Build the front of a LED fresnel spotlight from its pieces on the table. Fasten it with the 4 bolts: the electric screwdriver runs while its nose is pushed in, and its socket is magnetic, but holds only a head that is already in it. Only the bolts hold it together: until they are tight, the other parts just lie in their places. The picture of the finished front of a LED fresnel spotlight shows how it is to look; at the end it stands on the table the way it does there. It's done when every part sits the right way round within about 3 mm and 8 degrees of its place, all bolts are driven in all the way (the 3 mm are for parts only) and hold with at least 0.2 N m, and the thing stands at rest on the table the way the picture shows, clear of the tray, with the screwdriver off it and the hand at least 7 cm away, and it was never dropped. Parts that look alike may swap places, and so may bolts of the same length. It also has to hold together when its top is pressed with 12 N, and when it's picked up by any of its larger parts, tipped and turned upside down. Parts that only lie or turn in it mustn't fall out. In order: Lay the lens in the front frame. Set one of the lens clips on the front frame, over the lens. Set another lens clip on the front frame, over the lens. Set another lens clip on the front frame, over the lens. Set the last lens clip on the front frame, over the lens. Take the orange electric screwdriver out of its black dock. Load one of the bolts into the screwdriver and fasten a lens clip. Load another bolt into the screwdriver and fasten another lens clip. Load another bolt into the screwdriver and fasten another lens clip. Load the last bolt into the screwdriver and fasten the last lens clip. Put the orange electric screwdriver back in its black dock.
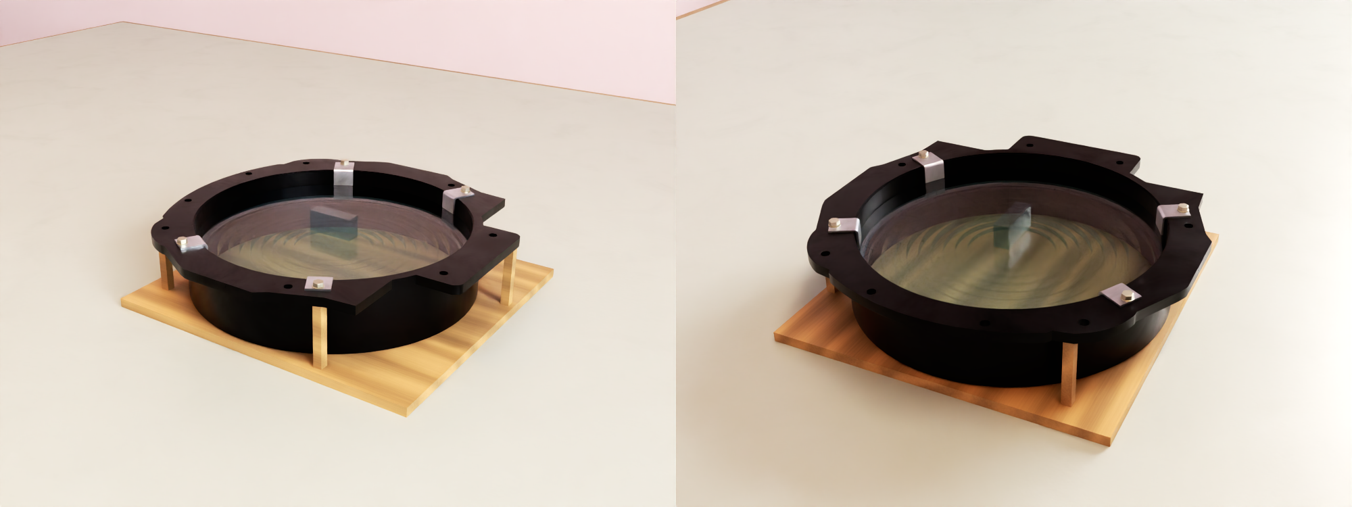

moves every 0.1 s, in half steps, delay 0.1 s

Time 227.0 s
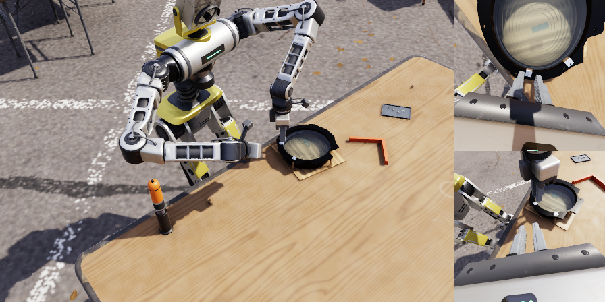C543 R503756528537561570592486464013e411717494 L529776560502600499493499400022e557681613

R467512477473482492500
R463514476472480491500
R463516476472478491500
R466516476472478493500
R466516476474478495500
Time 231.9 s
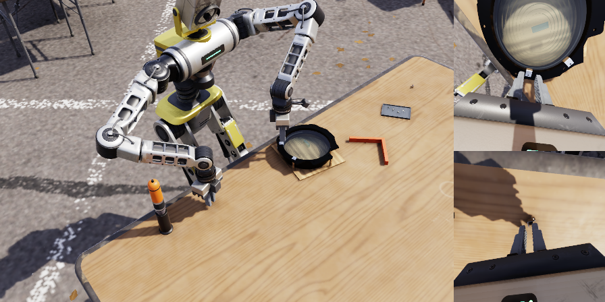C543 R461793498500600500556500583013e393715498 L529776560502600499493499400022e556681613

R499510502
hold
hold
hold
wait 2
R500500500500500500487
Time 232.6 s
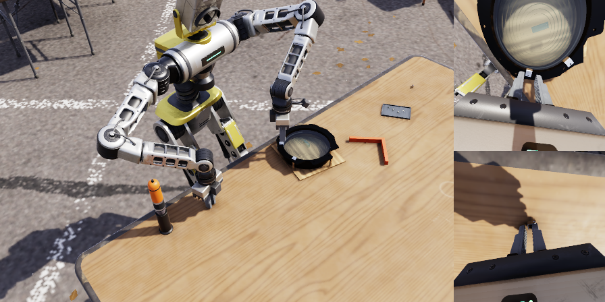C543 R461795498500600500556499583013e393715498 L529776560502600499493499400022e556681614

hold
hold
R500494500
R500484500
R500472500
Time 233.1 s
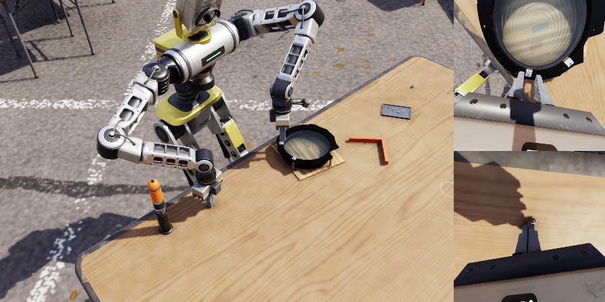C543 R461795498500600500556499583000e393715498 L529776560502600499493499400022e556682614

R500466500
R500468500
R499474502
R500486500
R500496500
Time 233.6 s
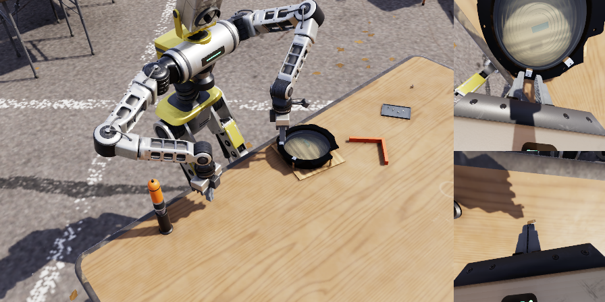C543 R461787499501600500556499583000e391713498 L529776560502600499493499400022e556682614

hold
hold
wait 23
R500498500 L500498500500500500505
R502494501 L498490499496502502500
R504488505503502500500 L497480498490504503497
